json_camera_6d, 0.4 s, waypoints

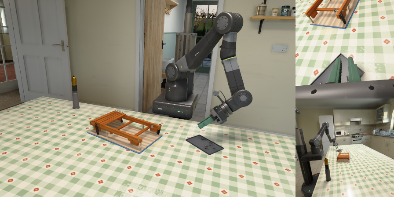R 253 128 1010, -79 58 21, 15 -15 98, 13. Base. Camera 504, 3 -95 -31
{"arm": {"position": [0.253, 0.128, 1.010], "rotation": [-0.596, -0.802, -0.033, 0.149, -0.150, 0.977], "gripper": 0.013}, "base": [0.000, 0.000, 0.000]}

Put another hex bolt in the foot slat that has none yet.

{"arm": {"position": [0.281, 0.160, 1.010], "rotation": [-0.568, -0.776, -0.275, -0.046, -0.304, 0.952], "gripper": 0.013}, "base": [0.000, 0.000, 0.000]}
